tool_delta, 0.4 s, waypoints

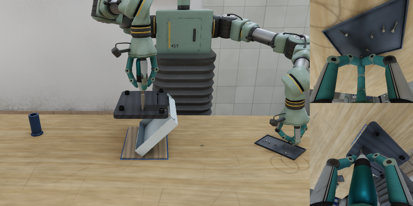R -38 251 802, 2 100 1, -12 -1 99, 23, tips 0 -19 146, 21 11 146, -13 9 146. L 503 496 844, 16 99 6, -76 8 65, 0, tips 0 8 131, 7 -5 131, -7 -4 130. Base. Camera 515, 0 37 93, 100 1 0

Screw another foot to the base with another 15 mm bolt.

R501500502500500500485t500526485i467481477m530482475 L500500500500500500499t500499500i497502498m502501499 B500500500
